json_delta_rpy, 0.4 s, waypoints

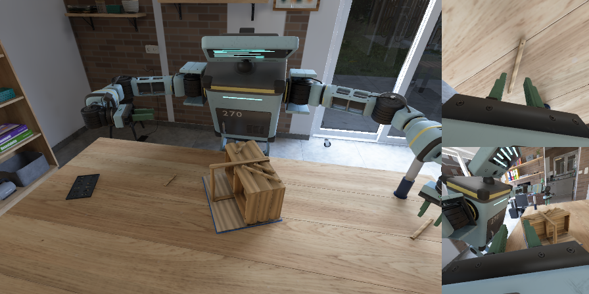R 392 -323 1080, -34 94 -1, 94 34 0, 34. L 464 696 819, 0 0 -100, -71 -71 0, 37. Base. Camera 1154 114 1468, -82 -18 -54, -21 98 0

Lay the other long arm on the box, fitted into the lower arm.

{"right": {"position": {"x": 0.0, "y": 0.1, "z": -0.1}, "rotation": {"roll": 0.1, "pitch": -0.1, "yaw": 0.0}}, "left": {"position": {"x": 1.8, "y": -1.2, "z": -31.7}, "rotation": {"roll": 0.0, "pitch": -0.1, "yaw": 0.0}, "grip": 0.32}, "base": {"forward": 0.0, "left": 0.1, "turn_left": 0.0}}
